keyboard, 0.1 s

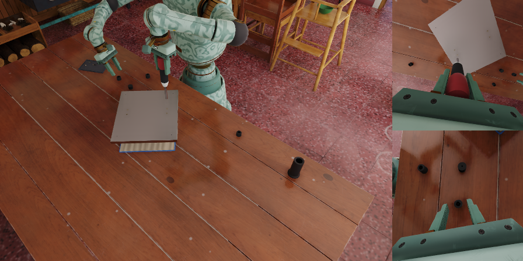R -431 916 1260, 38 91 -20, -46 0 -89, 44. L -133 668 929, 0 100 0, -76 0 65, 37. Base. Camera 972, -1 74 67, 100 1 0

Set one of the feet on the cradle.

R> f1 L> x37
